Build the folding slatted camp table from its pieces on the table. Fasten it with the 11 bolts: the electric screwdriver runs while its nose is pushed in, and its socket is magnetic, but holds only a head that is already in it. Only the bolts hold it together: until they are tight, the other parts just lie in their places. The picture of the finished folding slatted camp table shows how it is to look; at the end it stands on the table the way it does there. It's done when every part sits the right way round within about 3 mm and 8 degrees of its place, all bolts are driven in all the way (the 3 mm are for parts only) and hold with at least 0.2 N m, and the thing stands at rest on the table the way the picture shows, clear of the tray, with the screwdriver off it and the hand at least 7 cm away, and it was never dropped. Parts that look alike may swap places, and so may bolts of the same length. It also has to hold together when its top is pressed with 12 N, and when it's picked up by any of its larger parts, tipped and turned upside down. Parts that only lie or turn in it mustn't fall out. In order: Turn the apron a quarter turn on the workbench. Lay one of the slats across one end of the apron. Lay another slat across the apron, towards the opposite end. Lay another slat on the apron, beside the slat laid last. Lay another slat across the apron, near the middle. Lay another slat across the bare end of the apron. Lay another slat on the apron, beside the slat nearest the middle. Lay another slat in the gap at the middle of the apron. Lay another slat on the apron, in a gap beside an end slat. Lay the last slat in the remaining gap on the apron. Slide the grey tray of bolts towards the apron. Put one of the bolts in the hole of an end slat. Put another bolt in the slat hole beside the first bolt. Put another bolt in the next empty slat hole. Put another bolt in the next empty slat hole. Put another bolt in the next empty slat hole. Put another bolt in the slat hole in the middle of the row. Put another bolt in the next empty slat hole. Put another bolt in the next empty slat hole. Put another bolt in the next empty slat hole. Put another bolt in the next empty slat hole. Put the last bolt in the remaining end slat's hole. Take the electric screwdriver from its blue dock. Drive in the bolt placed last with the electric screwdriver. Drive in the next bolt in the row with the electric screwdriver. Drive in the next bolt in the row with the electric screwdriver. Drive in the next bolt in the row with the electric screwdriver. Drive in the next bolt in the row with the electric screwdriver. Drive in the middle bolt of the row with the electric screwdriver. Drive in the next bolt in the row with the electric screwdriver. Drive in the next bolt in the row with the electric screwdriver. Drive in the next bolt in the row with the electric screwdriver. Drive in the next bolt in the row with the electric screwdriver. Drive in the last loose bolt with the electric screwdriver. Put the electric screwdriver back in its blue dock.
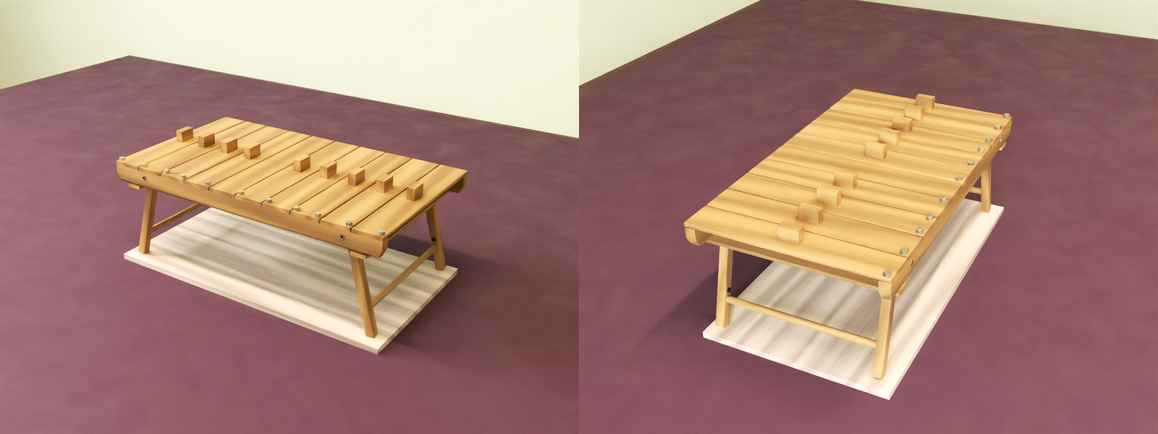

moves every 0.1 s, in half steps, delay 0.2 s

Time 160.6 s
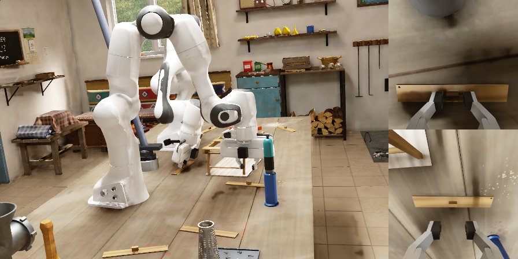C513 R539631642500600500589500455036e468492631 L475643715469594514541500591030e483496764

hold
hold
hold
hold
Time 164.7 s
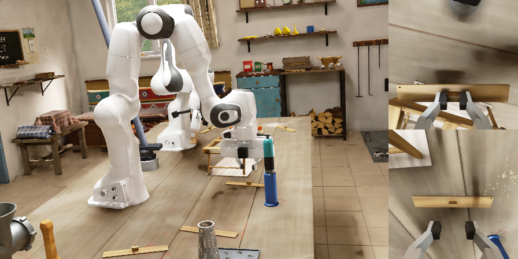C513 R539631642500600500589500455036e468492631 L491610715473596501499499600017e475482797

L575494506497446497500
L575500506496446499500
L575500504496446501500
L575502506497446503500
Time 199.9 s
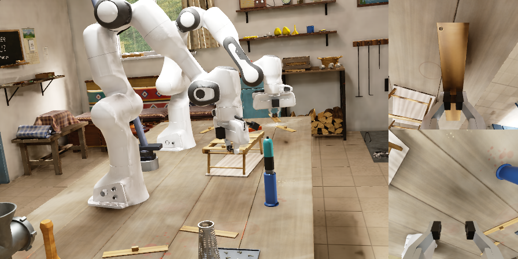C513 R525608625500600501537501407036e436482637 L590613780499600501600501500007e502487798

R469520402500532500500 L483484450500560500500
R465522403500532500500 L473488451500560500500
R463524406498532500500 L462492455500558500500
R461526406498530500500 L454498459500556502500
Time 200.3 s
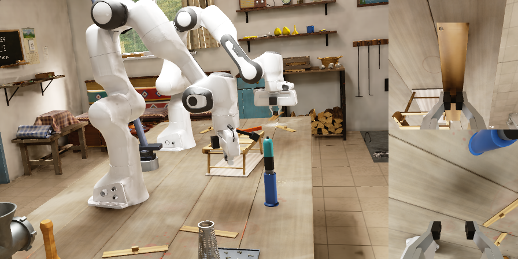C513 R519611602500600501511501401036e439482632 L589608767500600501588500453007e499487797

R461526406498530500500 L447500462500556502500
R461526406498530500500 L443502465498556502500
R463528406498532500500 L439502466498556500500
R463530406500532500500 L438504468500556500500
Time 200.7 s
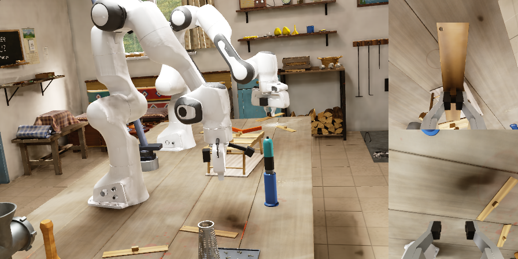C513 R512616584500600501491501400036e443483625 L581607759500600501565501424007e495485798

R463528406500530500500 L438502466500556500500
R465526415498528500500 L439502466500556502500
R473530430498522500500e519518453 L438504466500556502500
R482532453498516500500 L438504468500554500500
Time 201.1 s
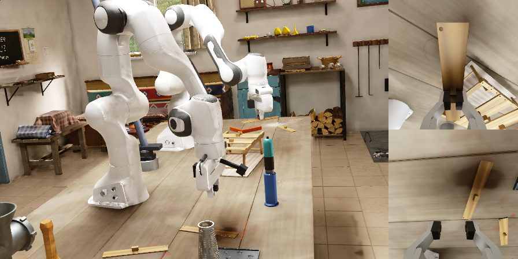C513 R503622562500600501466501406036e449486616 L567607751500600501522501403007e489483799

R491532475 L439504466498554500500
R498524492 L447508471500548502500
R500514500 L458516476500538502500
L472524485500524500500
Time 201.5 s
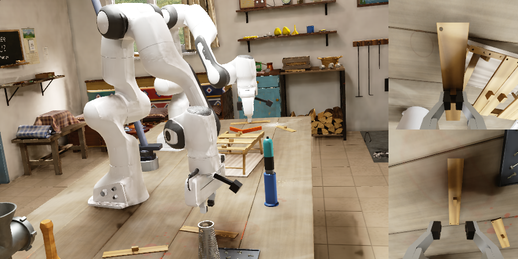C513 R499629551500600501455501411036e453490607 L554608744500600500481500402007e484483800

L487526495500512500500
L496522499
L500512500
hold
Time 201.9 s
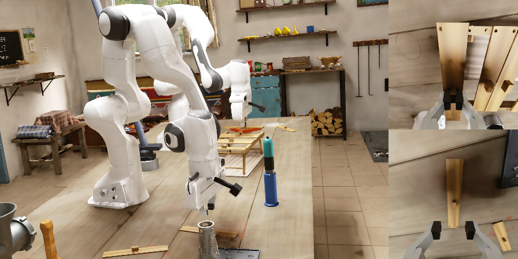C513 R499631551500600500455500411036e454491606 L547613740500600501462501408007e484483798

hold
hold
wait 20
L498504500500502500500
L498508502
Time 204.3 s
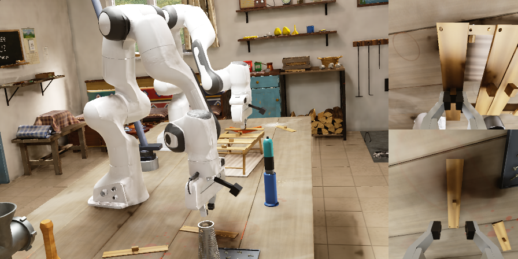C513 R499630551500600500455500411036e454491606 L547614740500600501462501408007e486483797

L498510502
L500508500
L500506500
L500506500
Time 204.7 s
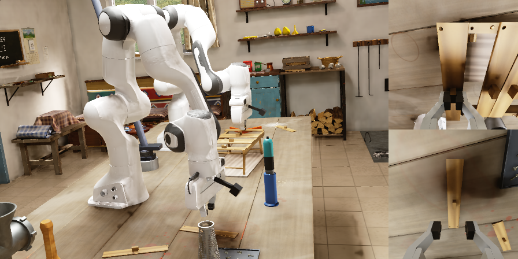C513 R499630551500600500455500411036e454491606 L547616741500600501461501408007e486483797

L500506500
L500506500
hold
hold
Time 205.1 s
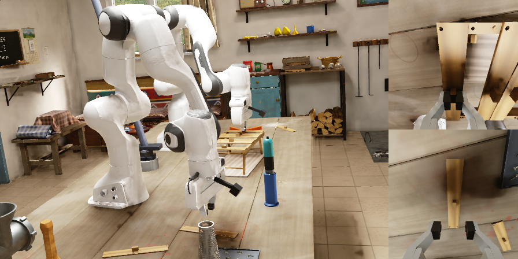C513 R499630551500600500455500411036e454491606 L547617741500600501461501408007e487484796

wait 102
R500502500500500500484
R500512498
R498526498500502500500 L500500500500500500515
R494548499 L500500500500500500512
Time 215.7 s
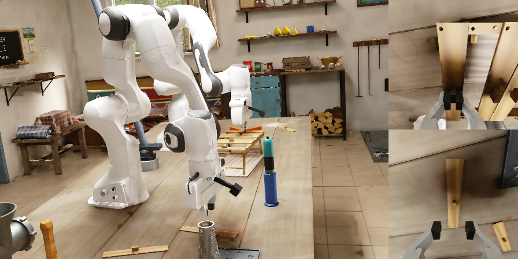C513 R499631551500600500455500411029e454491606 L547617741500600501461501408007e487484796

R494560501
R494556501
R498536500
R500518498
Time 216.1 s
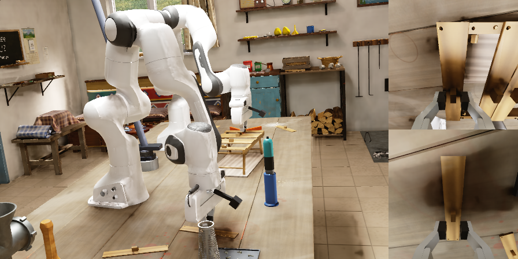C513 R498641551500600501454500411020e459496600 L547617741500600501461501408019e487484796

hold
hold
R500498500500502500480
hold
hold
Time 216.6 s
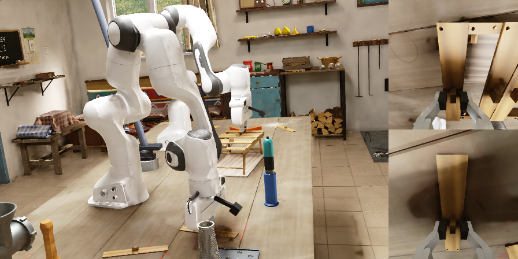C513 R498644551500600500454500411020e461499597 L547617741500600501461501408019e487484796

hold
hold
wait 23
R500494500 L500496500
R500482502500498500500 L500484502
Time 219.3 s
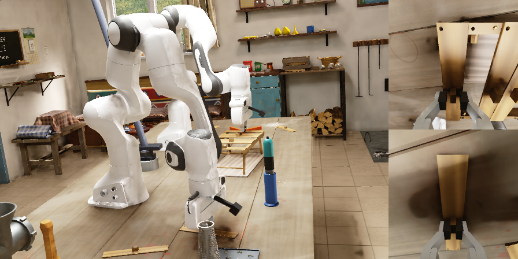C513 R498644551500600500453500412007e461499597 L547617741500600501461501408019e487484796

R504468507500494500500 L504472507500496500500
R508456519500488500500 L510464516500490500500
R516450535500476500500 L519470531500482500517
R522456555500462500500 L531486551500470500500
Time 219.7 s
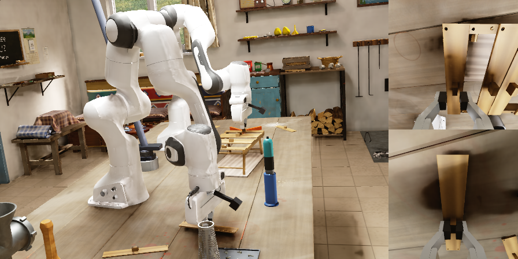C513 R498640552500600500456500410007e459496599 L548613742500600501463501407019e485483798

R529464567500454500500 L541504565500460502500
R532468575500452500500 L546510572500456500500
R534466574500452500500 L547510576500456500500
R534464572502450500500 L547510576500454500500
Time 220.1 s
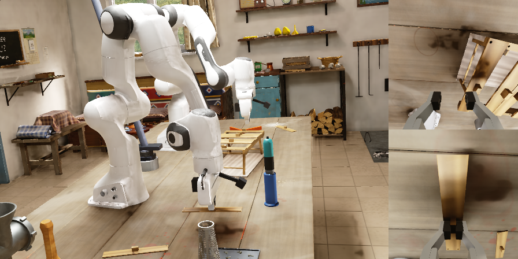C513 R503631564500600500483500401007e454490609 L555611753499600501485501401036e483482802

R532464573502450502500 L545512576502454500500
R532466573500450500500 L545512576502454500500
R532466573500450500500 L547512576502456498500
R534466572502452500500 L547512576500456498500
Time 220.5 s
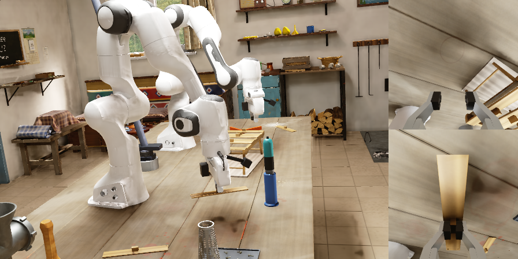C513 R510623579500600500520500402007e449486619 L564613769499600501519501402036e487483803

R536466572502452500500 L547514576500454500500
R534468574500450502500 L547512576502454500500
R531468575500450502500 L547510576502456500500
R529470576500450500500 L547510576502456498500
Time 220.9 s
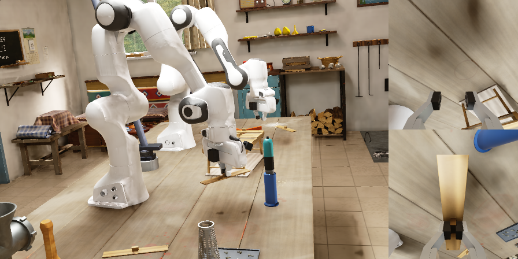C513 R516617593500600500549500413007e444483628 L573615783499600500547500412036e493484804

R525472577502450500500 L545510576500454498500
R521476577502448500500 L547512576500454500500
R519478580502448500500 L547512576502456500500e541516493
R517482580500448500500 L547514576502456500500
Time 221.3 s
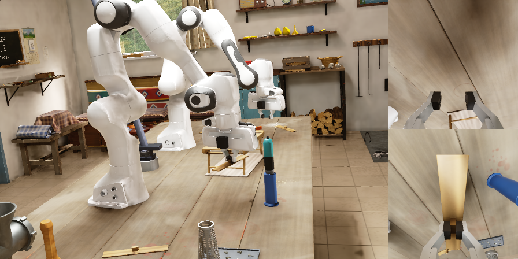C513 R522610611500600500581500441007e439482634 L584618801499600500576500435036e500486804

R515486581500448500500 L547512578502454498500
R513490581500448500500 L547512578500454498500
R509494582502448500500 L547512576500456498500
R506496583502448500500 L547512576502456500500
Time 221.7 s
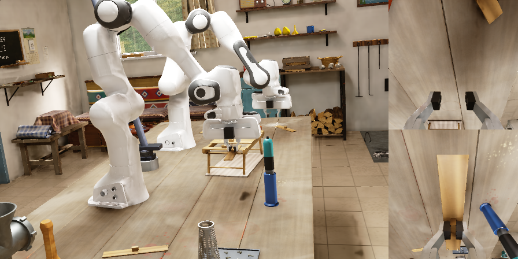C513 R525607626500600499596500472007e436482639 L593620816499600500592501460036e509490804

R501498582502450500500 L547512578502456500500
R499502582500450500500 L547510576500456498500
R499504582500448502500 L545510576500454498500e546534504
R499504582500448502500 L545510574502456500500
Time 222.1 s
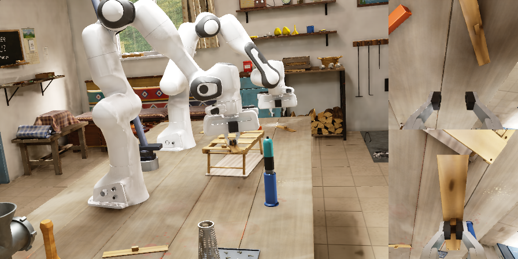C513 R526606643500600500599500510007e435482641 L603623832499600500600501493036e519496805

R499504582502448500500 L539514567502462500500
R499504582502448500500 L532520554500470498500
R500504584502448500500 L522524536500480498500
R502502584500448500500 L510528516500490500500
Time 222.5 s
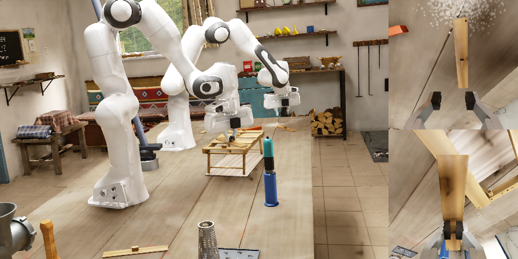C513 R526607663500600500586500551007e437482642 L612626849499600500596501527036e528503806

R499504582500448500500 L503522505502496500500
R499502580502450500500 L500512500
R497506572502456500500 L500502500
R498516556500466500500
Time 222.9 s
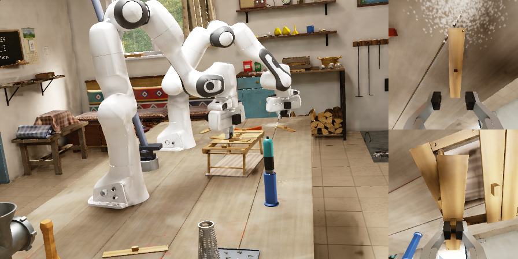C513 R526608678500600499564501577007e442483643 L615630852499600500594501534036e533508808

R500524537500478500500
R500528518502488500500
R499522506
R498512500
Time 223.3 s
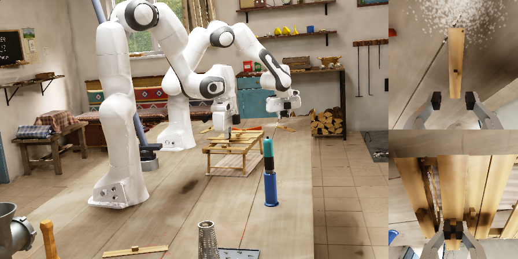C513 R526611690500600499541501591007e449485645 L615631852499600500594500534036e533508808

R500502500500500500500
hold
hold
hold
hold
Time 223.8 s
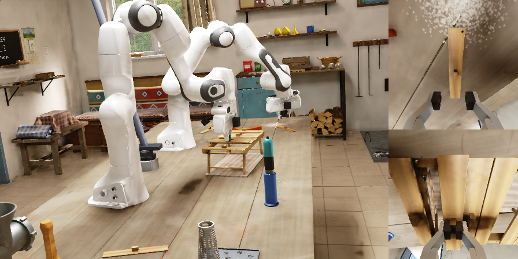C513 R526613691500600500539500592007e452485645 L615631852500600500594500534036e533508808

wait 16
R502502500
R504508499
R504512499500500498500
R502510500
R500508500
R500506500
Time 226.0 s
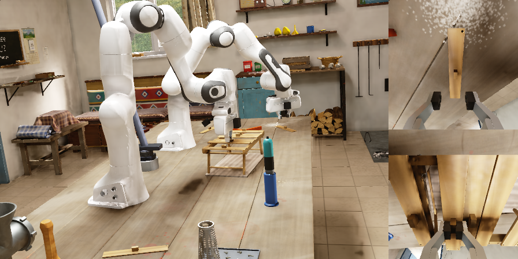C513 R526615691500600500539500592007e453486645 L615631852500600500594500534036e533508808

R500508500
R500508500
R500508500500500500500
hold
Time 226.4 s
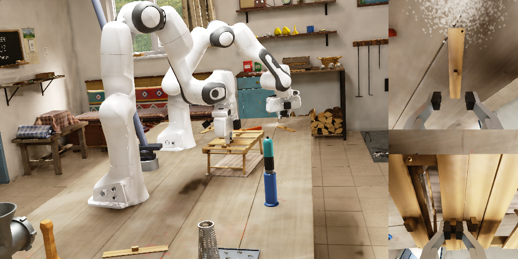C513 R526616691501600500539500592007e455486645 L615631852500600500594500534036e533508808

hold
hold
hold
hold
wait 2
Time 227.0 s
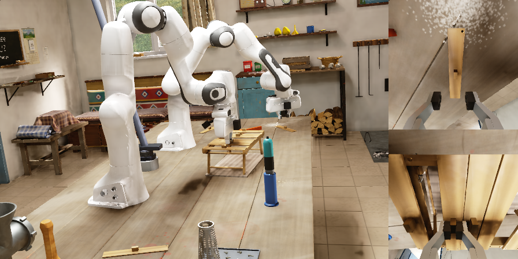C513 R526616691501600499539500592007e455486645 L615631852500600500594500534036e533508808

hold
hold
hold
hold
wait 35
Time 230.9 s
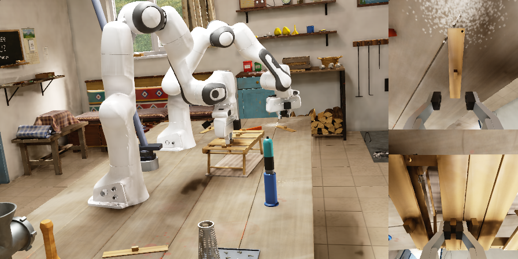C513 R526617691500600500539500592007e455487645 L615631852500600500594500534036e533508808

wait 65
L500500500500500500484
R500502500 L502508500
R500500500500500500515 L504520499
R500498500500500500512 L504540499
L504556501
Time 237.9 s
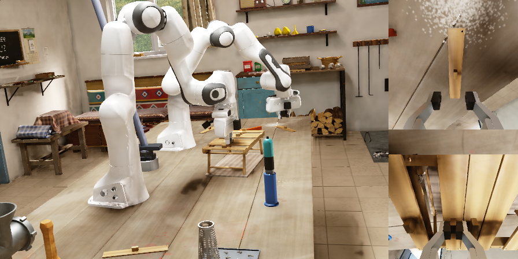C513 R526617691501600500539500592007e455487645 L615631852500600500594500534036e534508808

L502558502
L502544500
L500524500
L500510500
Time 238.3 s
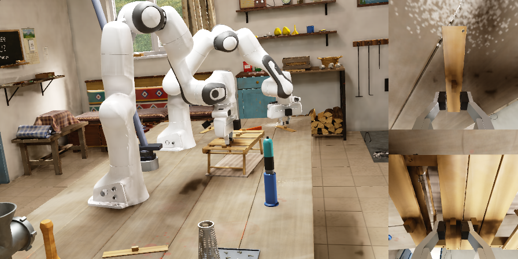C513 R526616691501600500539500592022e455486645 L616640852499600500594501534020e539515809

R500500500500500500507
R500500500500500500515 L500500500500500500480
L500500500
R500500500500500500487
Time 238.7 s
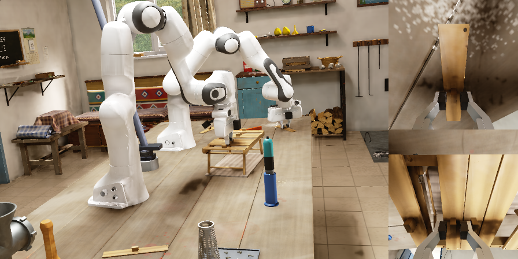C513 R526616691501600500539500592019e455486645 L616645852499600500594500534020e540517809

hold
hold
hold
hold
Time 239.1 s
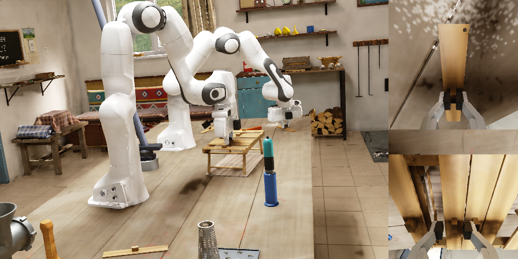C513 R526616691501600500539500592022e455486645 L616645852499600500594500534007e540517809

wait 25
R502492500 L500490500
R502480498 L500478498
R502468489500506500500 L494462489500506498500e479472488
R499462476500514500517 L484452473500512500500
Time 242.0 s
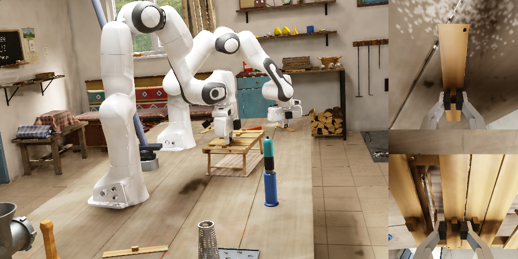C513 R526615691501600500539500592019e454486645 L616643852499600500594500534007e540516809

R498474453500524500500 L473450453500522500500
R498492433500534500500 L463456434500530502500
R499508418500542502500 L455464424500536502500
R500510412500546502500 L454464418500538502500
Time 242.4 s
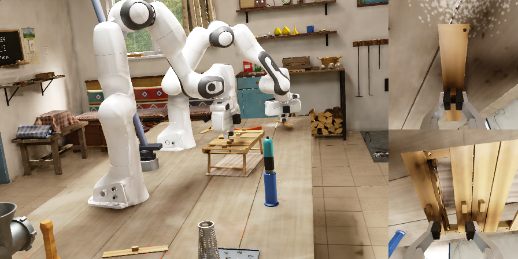C513 R526609684501600500551500586036e446484644 L612634845500600500597500523007e533508806

R499510408500546500500 L454466418500538500500
R499508408500546500500 L454464418498538500500
R496508407500544500500 L452464420498538502500
R496506405498542500500 L454464420500538502500
